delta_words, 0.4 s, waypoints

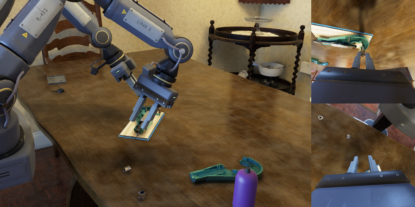R -41 409 892, -46 87 -16, -79 -32 52, 30. L -55 419 1167, 57 82 -2, 10 -4 99, 14. Base. Camera 511, 0 37 93, 100 -1 0

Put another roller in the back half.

R left 18 down 32 near 80 tipnear 25 cw 9 tipleft 2 L right 17 down 32 tipnear 4 ccw 1 tipright 8 close 14
